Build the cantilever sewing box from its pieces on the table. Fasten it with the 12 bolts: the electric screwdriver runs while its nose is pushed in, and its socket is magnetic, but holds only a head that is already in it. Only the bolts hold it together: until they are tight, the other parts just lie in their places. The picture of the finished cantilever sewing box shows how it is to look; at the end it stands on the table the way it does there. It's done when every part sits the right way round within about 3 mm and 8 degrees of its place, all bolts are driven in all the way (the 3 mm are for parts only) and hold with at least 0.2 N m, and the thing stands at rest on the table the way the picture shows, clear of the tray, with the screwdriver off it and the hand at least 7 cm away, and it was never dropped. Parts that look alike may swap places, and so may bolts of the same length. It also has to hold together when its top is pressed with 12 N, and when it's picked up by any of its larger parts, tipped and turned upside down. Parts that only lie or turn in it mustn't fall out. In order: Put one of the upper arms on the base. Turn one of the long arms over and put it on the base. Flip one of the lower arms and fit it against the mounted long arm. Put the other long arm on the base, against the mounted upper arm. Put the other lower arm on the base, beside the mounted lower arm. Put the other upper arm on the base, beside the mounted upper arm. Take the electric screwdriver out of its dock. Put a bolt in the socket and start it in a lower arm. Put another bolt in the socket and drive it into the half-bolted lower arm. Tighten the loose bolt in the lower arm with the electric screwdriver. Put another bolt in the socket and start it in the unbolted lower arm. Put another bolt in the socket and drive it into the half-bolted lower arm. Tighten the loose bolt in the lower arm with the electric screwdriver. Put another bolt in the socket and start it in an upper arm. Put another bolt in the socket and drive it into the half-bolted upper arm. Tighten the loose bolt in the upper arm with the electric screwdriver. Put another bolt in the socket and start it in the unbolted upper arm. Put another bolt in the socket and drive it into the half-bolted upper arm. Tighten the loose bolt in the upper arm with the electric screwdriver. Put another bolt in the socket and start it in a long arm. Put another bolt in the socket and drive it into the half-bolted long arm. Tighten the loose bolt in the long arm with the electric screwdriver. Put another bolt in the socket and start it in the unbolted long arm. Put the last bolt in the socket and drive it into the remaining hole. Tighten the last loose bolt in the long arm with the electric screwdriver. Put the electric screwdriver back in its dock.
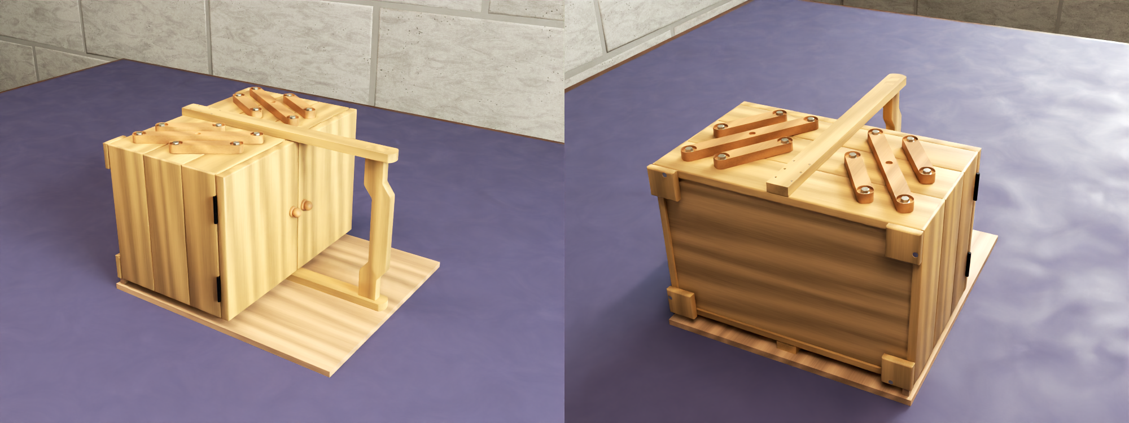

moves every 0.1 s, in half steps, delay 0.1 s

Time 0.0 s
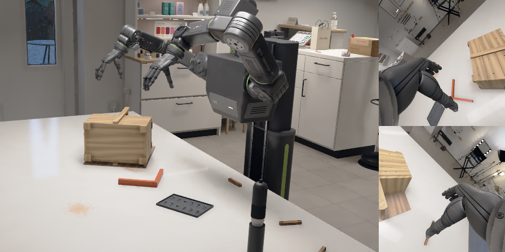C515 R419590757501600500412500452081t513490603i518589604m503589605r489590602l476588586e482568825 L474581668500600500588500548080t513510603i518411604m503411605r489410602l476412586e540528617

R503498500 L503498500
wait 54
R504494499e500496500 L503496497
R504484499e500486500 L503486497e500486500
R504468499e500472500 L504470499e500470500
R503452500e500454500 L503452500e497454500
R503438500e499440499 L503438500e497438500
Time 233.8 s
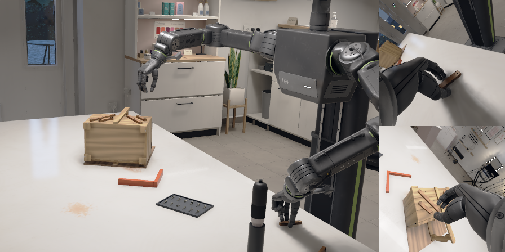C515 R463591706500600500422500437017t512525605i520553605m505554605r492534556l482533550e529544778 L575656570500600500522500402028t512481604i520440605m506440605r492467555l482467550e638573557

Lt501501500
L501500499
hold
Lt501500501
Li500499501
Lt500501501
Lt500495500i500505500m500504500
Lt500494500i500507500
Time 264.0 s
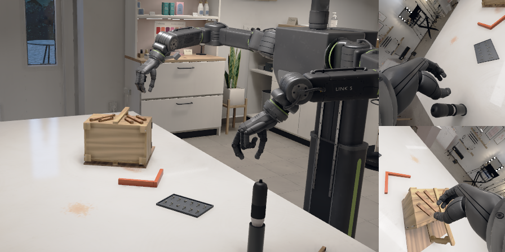C515 R461591705500600500422500437017t512525605i520553605m505554605r492534556l483533550e527542777 L544599539500600500600500497026t512480604i520441605m505441605r492466555l482467550e640548553

L603498411499520499500t500501500m500499500
L604498412499522499500
L603498414500522500500i500499500
L601506418500522500500
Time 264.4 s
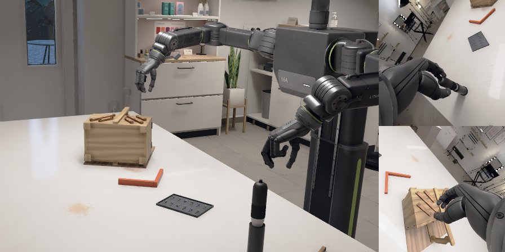C515 R461591705500600500422500437017t512525605i520553605m505554605r492534556l483533550e527542777 L561599524500600500599500485028t512481604i520440605m505440605r492466555l482467550e648549554

L595516429500520500500
L584538446500520500500
L572562465500520500500
L556590486499522499500
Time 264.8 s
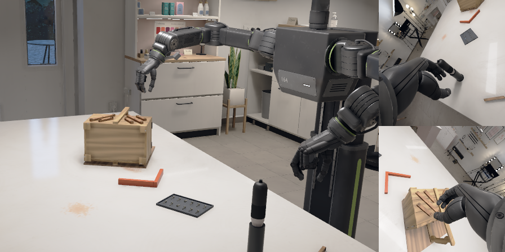C515 R461591705500600500422500437017t512525605i520553605m505554605r492534556l483533550e527542777 L575604514499600500596501474028t512481604i520440605m505440605r492466555l482467550e650550555

L544610503499522499500
L534622512499520499500e480526497
L531624515500520500500
L528618515500518500500
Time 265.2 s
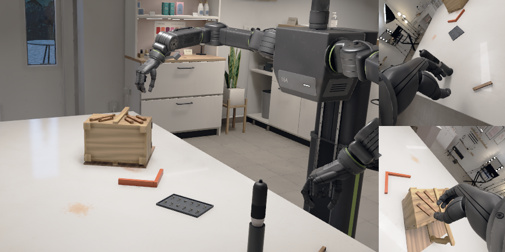C515 R461591705500600500422500437017t512525605i520553605m505554605r492534556l483533550e527542777 L581623515500600500593500462028t512481604i520440605m505440605r492466555l482467550e648554555

L525604515499516501500
L519582512497512500500
L515556510497508500500
L510532507499506499500
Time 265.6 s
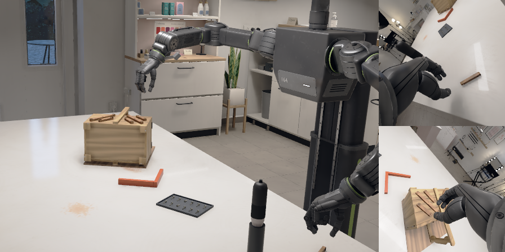C515 R461591705500600500422500437017t512525605i520553605m505554605r492534556l483533550e527542777 L585638516499600500589500455028t512481604i520440605m505440605r492466555l482467550e644560555

hold
hold
L501500501500500500500
L501498501
hold
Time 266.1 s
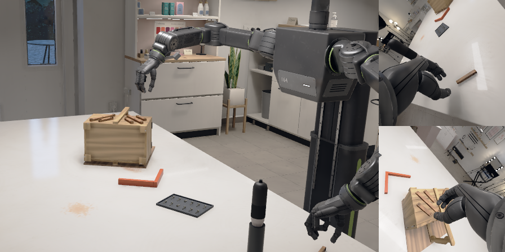C515 R461591705500600500422500437017t512525605i520553605m505554605r492534556l483533550e527542777 L585640517500600500589500454028t512481604i520440605m505440605r492466555l482467550e643561555

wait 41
L500500503
L500510514500504500500
L501526530500508500500
L500546547500512500500e497508500
L501560557500514500500
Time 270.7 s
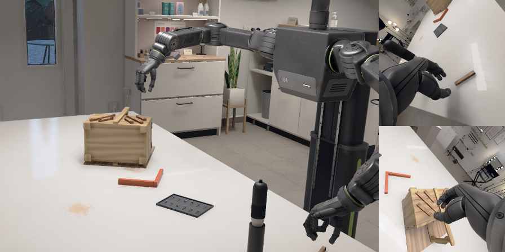C515 R461591705500600500422500437017t512525605i520553605m505554605r492534556l483533550e527542777 L585644520500600500587500451028t512481604i520440605m505440605r492466555l482467550e644561555

L500560547500512500500
L501554530
L500538514500504500500
L497522508
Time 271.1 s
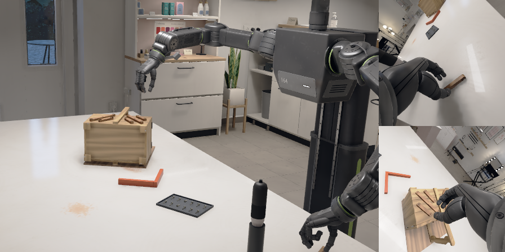C515 R461591705500600500422500437017t512525605i520553605m505554605r492534556l483533550e527543777 L585653526500600500584500446028t512481604i520440605m505440605r492466555l482467550e642565555

L496510507
L493502507
L488500508
L488498508
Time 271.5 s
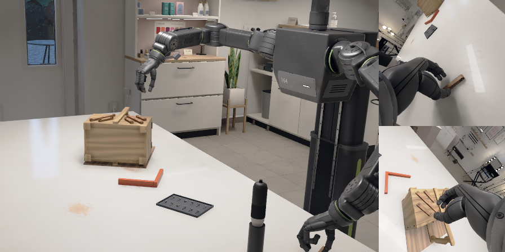C515 R461591705500600500422500437017t512525605i520553605m505554605r492534556l483533550e527543777 L584654527500600500584500446028t512481604i520440605m505440605r492466555l482467550e641566555

L487500510
L490498510
L494496505
L500490503
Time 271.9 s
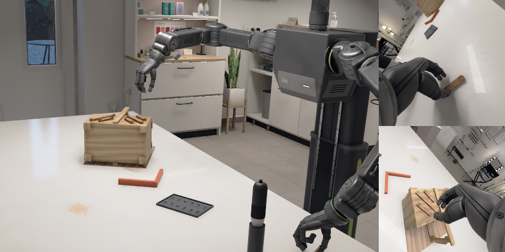C515 R461591705500600500422500437017t512525605i520553605m505554605r492534556l483533550e527543777 L582654528500600500584500446028t512481604i520440605m505440605r492466555l482467550e640566555

L507482499
L513474496
L516472493
L513476493
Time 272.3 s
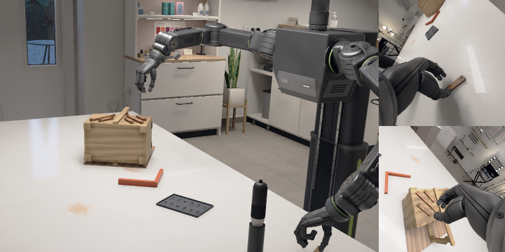C515 R461591705500600500422500437017t512525605i520553605m505554605r492534556l483533550e527543777 L583651528500600500584500446028t512481604i520440605m505440605r492466555l482467550e643564555

L507482496
L504490499
hold
hold
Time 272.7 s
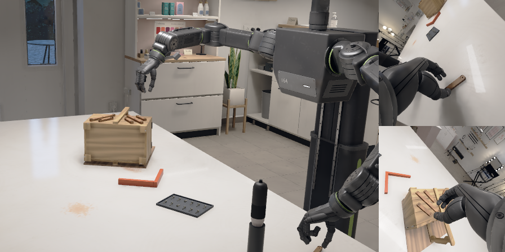C515 R461591705500600500422500437017t512525605i520553605m505554605r492534556l483533550e527543777 L584649527500600500584500446028t512481604i520440605m505440605r492466555l482467550e644563555

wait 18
L501500501
L503504500
L503510500
L501516501
L501522501
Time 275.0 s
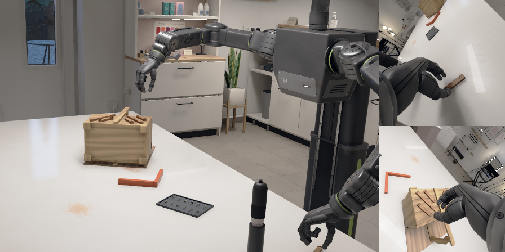C515 R461591705500600500422500437017t512525605i520553605m505554605r492534556l483533550e527543777 L584650527500600500584500446028t512481604i520440605m505440605r492466555l482467550e643563555

L501524501
L501522501
L501518501
L501512501
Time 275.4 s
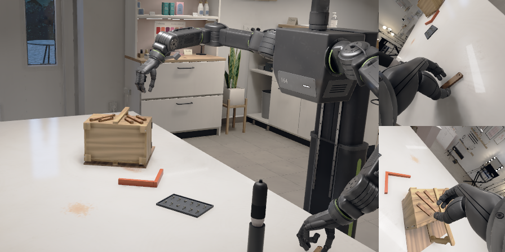C515 R461591705500600500422500437017t512525605i520553605m505554605r492534556l483533550e527543777 L584654527500600500584500446028t512481604i520440605m505440605r492466555l482467550e641566556

hold
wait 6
L501500501
L501502501
Le503512503
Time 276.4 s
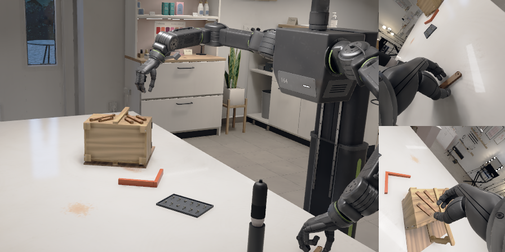C515 R461591705500600500422500437017t512525605i520553605m505554605r492534556l483533550e527543777 L584655527500600500584500446028t512481604i520440605m505440605r492466555l482467550e641567556

L501502501
L503502500
L503502500
L501504501
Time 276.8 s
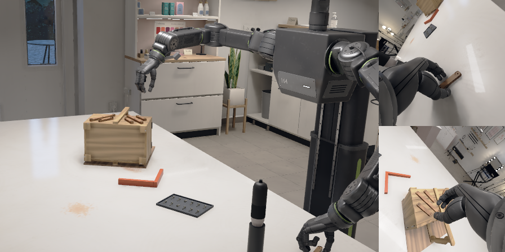C515 R461591705500600500422500437017t512525605i520553605m505554605r492534556l483533550e527543777 L584656527500600500584500446028t512481604i520440605m505440605r492466555l482467550e641568556

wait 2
L501502501
L501504501t501501500
L501498501
hold
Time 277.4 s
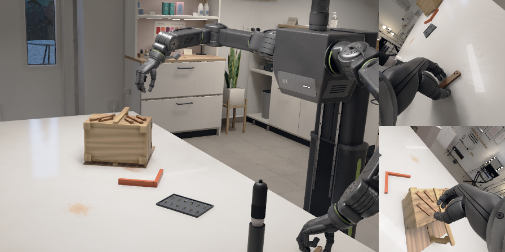C515 R461591705500600500422500437017t512525605i520553605m505554605r492534556l483533550e527543777 L584656527500600500584500446028t512481604i520440605m505440605r492466555l482467550e641568556

hold
hold
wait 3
Lt500495500i500505500m500505500
hold
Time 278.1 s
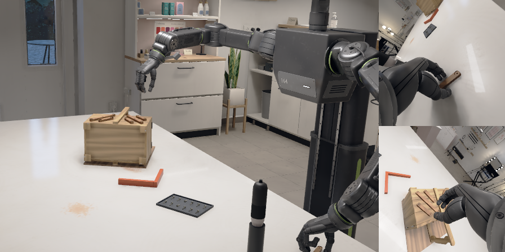C515 R461591705500600500422500437017t512525605i520553605m505554605r492534556l483533550e527543777 L584656527500600500584500446029t513482604i520440605m505440605r492466555l482467550e641568556

Li500505500m500505500
Lt500496500i500505500m500505500
Li500505500m500505500
Lt500496500i500506500m500505500
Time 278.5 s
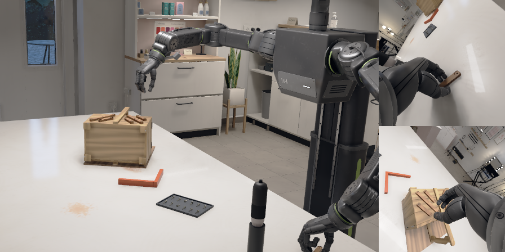C515 R461591705500600500422500437017t512525605i520553605m505554605r492534556l483533550e527543777 L584656527500600500584500446016t513476604i520447606m505447605r492466555l482467550e641568556

Lt499496500i500506500m500505500
Lt499496500i500506500m500505500
Lt500501500i500501500m500505500
Lt501495499i499503499m500502499
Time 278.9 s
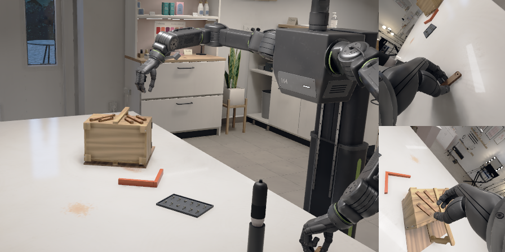C515 R461591705500600500422500437017t512525605i520553605m505554605r492534556l483533550e527543777 L584656527500600500584500446010t512474605i520452606m505452606r492466555l482467550e641568556

Lt501490497i499504498m500503498r500500498l500500499
Lt501485495i499506497m500504497l500500498
Lr500500497
Lt501487496i499507498m499506497l501500498
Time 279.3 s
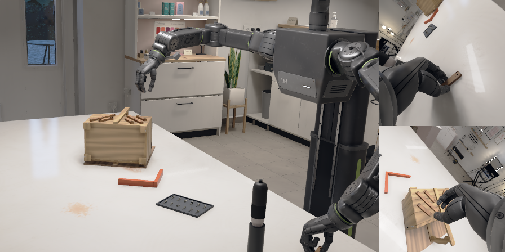C515 R461591705500600500422500437017t512525605i520553605m505554605r492534556l483533550e527543777 L584656527500600500584500446008t513473604i520452605m506452605r492466554l482467548e641568556

Lr500500498l501499498
Lr500500498
Lr500500498l500500498
Lr500500498l500500498
Lr500500498
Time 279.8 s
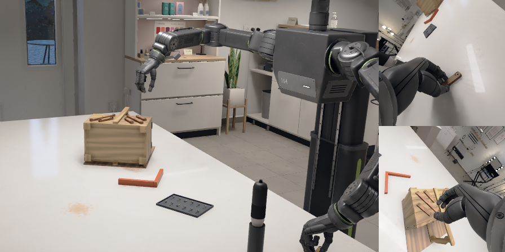C515 R461591705500600500422500437017t512525605i520553605m505554605r492534556l483533550e527543777 L584656527500600500584500446008t513473604i520452606m505452605r492466550l483466545e641568556

Lr500499498l500500498
Ll500499499
hold
Lt502487496r499499499l500499499
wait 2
Lr500499499
hold
L501496501
L501488501
R503498500 L500474500
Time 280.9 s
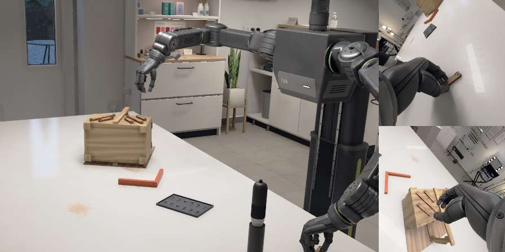C515 R461591705500600500422500437017t512525605i520553605m505554605r492534556l483533550e527543777 L584656527500600500584500446008t513473604i520452606m505452605r492464547l482465543e641568556

L497460503
R503498500 L488450514
R503500500 L478444526i498508497
R503500500 L459446547
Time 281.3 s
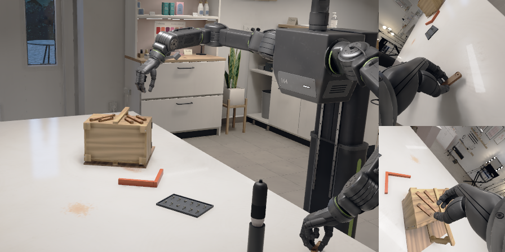C515 R461591705500600500422500437017t512525605i520553605m505554605r492534556l483533550e527543777 L583650528500600500584500446008t513473604i520452606m505452605r492464547l482465543e645564556

L443452565501502501500
L429458579
L418460588
L414462592500502500500
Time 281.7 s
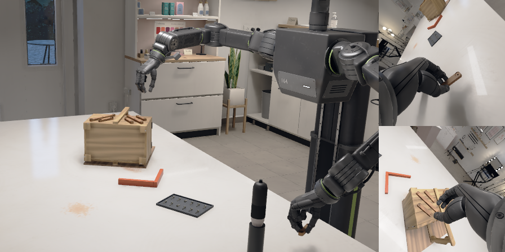C515 R462591705500600500422500437017t512525605i520553605m505554605r492534556l483533550e527543777 L573642538500600500584500446008t513473604i520452606m505452605r492464547l482465543e646561555

L413462594e466492493
L414462592501502501500
L415462594501502501500
L414462595501504501500
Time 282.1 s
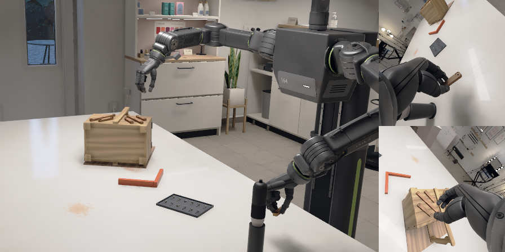C515 R462591705500600500422500437017t512525605i520553605m505554605r492534556l483533550e527543777 L559636553500600500583500445007t513473604i520453606m505452605r492464547l482465543e640560554

L414462595
L415462594e432494495
L417462595
L415462594499502501500
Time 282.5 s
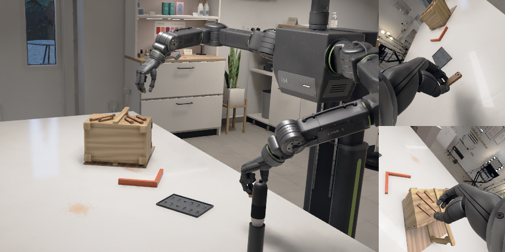C515 R462591705500600500422500437017t512525605i520553605m505554605r492534556l483533550e527543777 L545631568500600500583500444007t513473604i520453606m505452605r492464547l482465543e630559553

L415462594
L414462592500502500500
L414462592501502501500
L415462594501502501500e403488523
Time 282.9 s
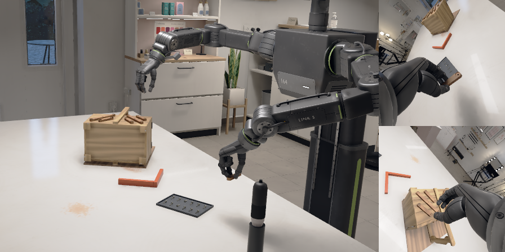C515 R461591705500600500422500437017t512525605i520553605m505554605r492534556l483533550e527544777 L530625583500600499582499443007t513473604i520453606m505452605r492464547l482465543e616559555

L417462593
L417462593501502501500
L417464593
L415462594499502501500
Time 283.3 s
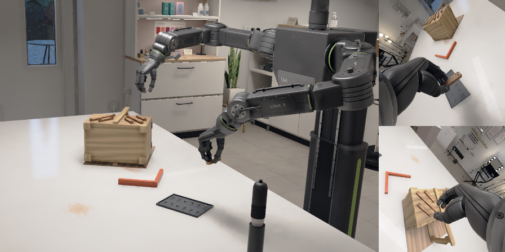C515 R462591705500600500422500437017t512525605i520553605m505554605r492534556l483533550e527542777 L516619598500600500581500442007t513473604i520453606m505452605r492464547l482465543e600557560

L415462594499502501500e399486554
L415462594
L414462592500502503500
L414462592500502503500e407488577
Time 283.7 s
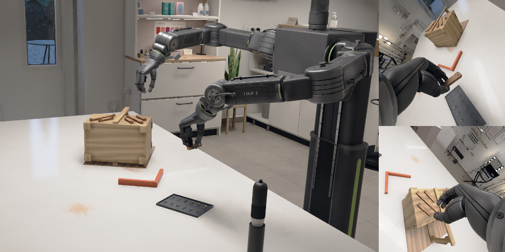C515 R461591705500600500422500437017t512525605i520553605m505554605r492534556l483533550e527543777 L501613614500600499581499441007t513473604i520453606m505452605r492464547l482465543e584555569

L415464594t501488496
L423466587501502501500
L431470579
L447476561
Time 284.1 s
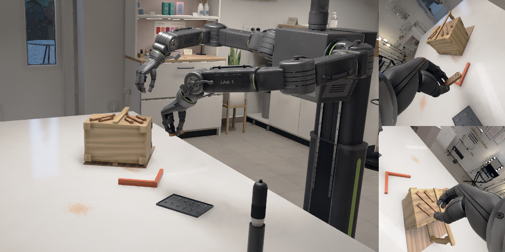C515 R461591705500600500422500437017t512525605i520553605m505554605r492534556l483533550e527543777 L487607629500600500580500440008t513473604i520453606m505452605r492464547l482465543e570553582

L462482544
L480488525
L491494511
L500496503499502501500
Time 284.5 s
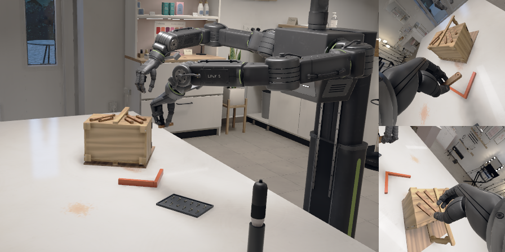C515 R461591705500600500422500437017t512525605i520553605m505554605r492534556l483533550e527543777 L481605636500600500580500440008t513473604i520453606m505452605r492464547l482465543e566553589

hold
hold
hold
hold
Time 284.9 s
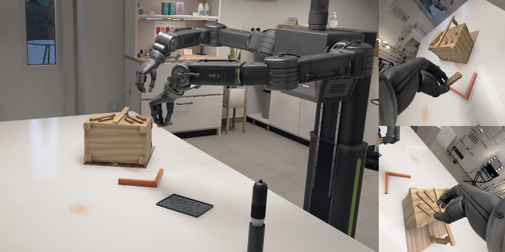C515 R461591705500600500422500437017t512525605i520553605m505554605r492534556l483533550e527543777 L481605636500600499579500439008t513473604i520453606m505452605r492464547l482465543e565553589

B502495500
B504487500
B506478500
B509469500
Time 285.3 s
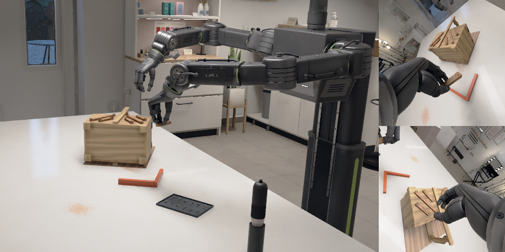C515 R458591708500600500422500437017t512525605i520553605m505554605r492534556l483533550e523543781 L477604639500600500579500439008t513473604i520453606m505452605r492464547l482465543e562553593

B512461500
L498500504 B513455500
B514450500
B516445500
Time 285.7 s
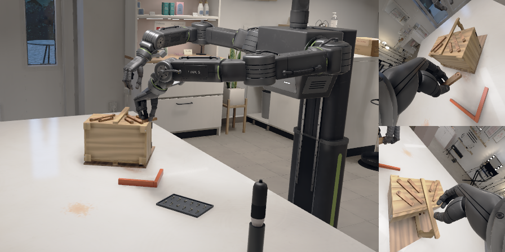C515 R444591722500600500422500437017t512525605i520553605m505554605r492534556l483533550e510543795 L463605654500600500579500439008t513473604i520453606m505452605r492464547l482465543e548553607

B517442500
B518441500
B518440500
B518441501
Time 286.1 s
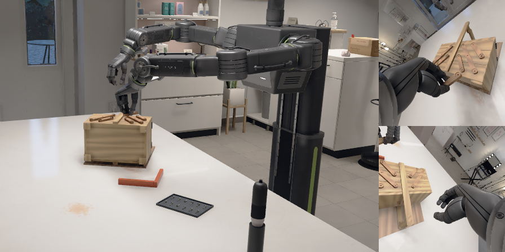C515 R425592741500600499422500437017t512525605i520553605m505554605r492534556l483533550e491543814 L444605673500600499579500439008t513473604i520453606m505452605r492464547l482465543e529553626

B517443501
B515447500
B514452500
B513458500
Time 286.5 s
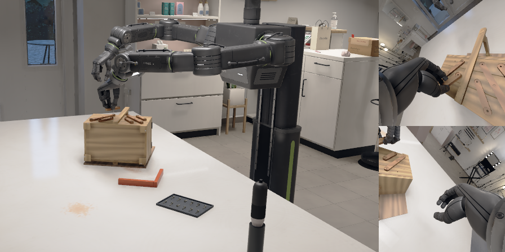C515 R407592758500600499422500437017t512525605i520553605m505554605r492534556l483533550e473543831 L426605690500600499579500439008t513473604i520453606m505452605r492464547l482465543e512553643

B510464500
B508472500
B506481500
B503490500
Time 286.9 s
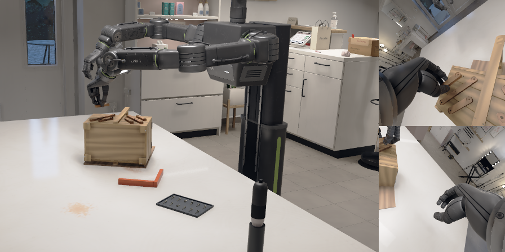C515 R398592768500600499422500437017t512525605i520553605m505554605r492534556l483533550e464543840 L417605699500600499579500439008t513473604i520453606m505452605r492464547l482465543e503553652

hold
hold
hold
hold
